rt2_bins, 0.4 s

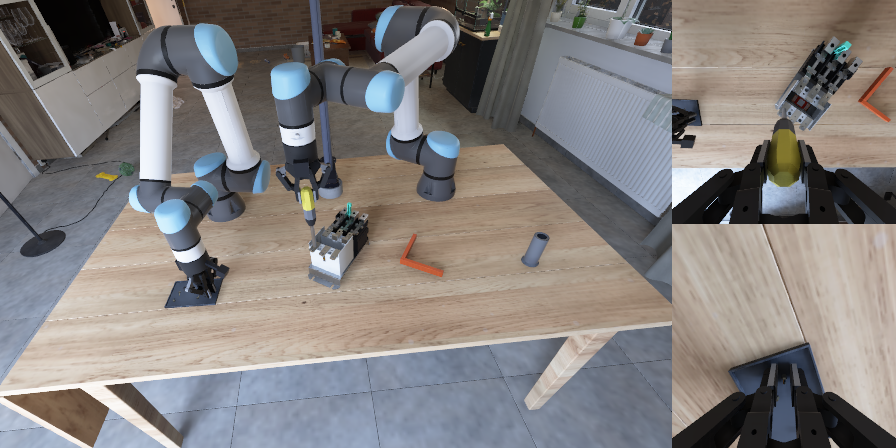R 480 -390 30, 1 0 -100, 93 -37 1, 14. L 430 -69 299, -1 0 -100, 0 100 0, 30. Camera 1102 -23 760, -76 2 -65, 8 100 -6

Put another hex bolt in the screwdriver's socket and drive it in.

0 128 128 125 128 128 128 214 128 128 128 128 128 128 255
